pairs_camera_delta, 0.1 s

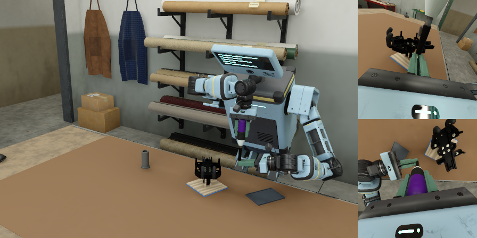R 277 64 1550, -3 96 29, -95 -11 29, 34. L 283 199 1588, -91 5 42, 39 -29 87, 4. Base. Camera 822, 2 -95 -31

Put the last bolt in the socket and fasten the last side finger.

R: position x=+1 y=+2 z=+1 rotation rx=+0.2 ry=+0.1 rz=-0.3 grip=-34 | L: position x=+0 y=-1 z=+0 rotation rx=+0.1 ry=-0.1 rz=+0.1 grip=-4 | base forward=+0 left=+0 turn_left=+0.0
